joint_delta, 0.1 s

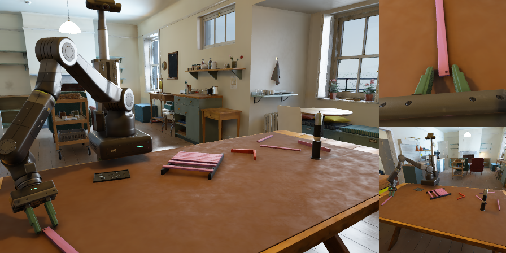R joints 46 70 65 68 45 -115, 582 -376 16, 68 22 -70, 31 -95 0, 34. Torso joints 490. Base. Camera 1356 -373 415, -84 51 -19, 52 85 -1

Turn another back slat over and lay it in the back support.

R500500500499500501490 B500500500
